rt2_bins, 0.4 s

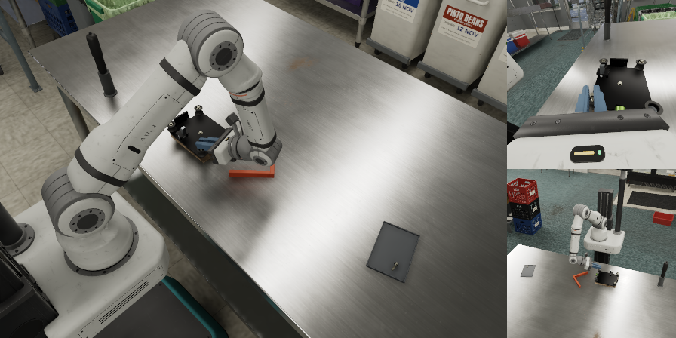R 445 100 80, -24 90 -36, 97 24 -2, 8. Base. Camera -43 -594 923, 47 46 -75, 70 -72 -1

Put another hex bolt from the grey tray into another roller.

0 128 128 126 128 128 128 255 128 128 128
